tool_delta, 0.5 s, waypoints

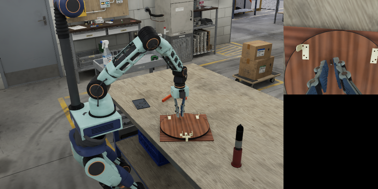R 188 816 1479, 0 100 0, 97 0 26, 15. Base. Camera 1635, -3 41 91, 100 6 0

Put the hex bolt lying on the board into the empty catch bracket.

R501500521500500500497
